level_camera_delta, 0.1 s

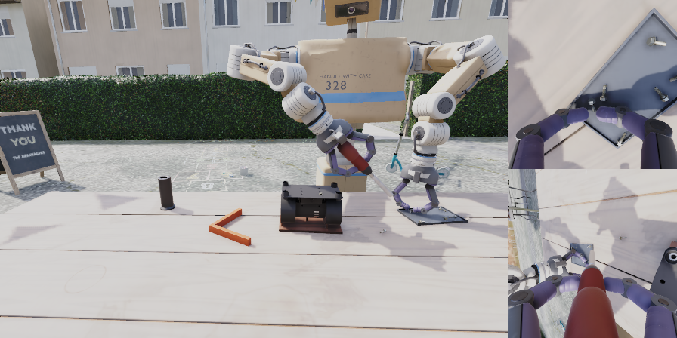R 277 195 663, 71 71 -2, -71 71 1, 23, tips 0 -21 130, 0 19 130. L 461 356 731, -5 100 5, 74 7 -67, 8, tips 0 13 130, 0 -12 131. Base. Camera 366, -1 28 96, 100 2 0

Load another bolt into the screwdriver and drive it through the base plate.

R500499500500500500485t500513494i500478485 L500507499500500500500t500500500i500500500 B500500500
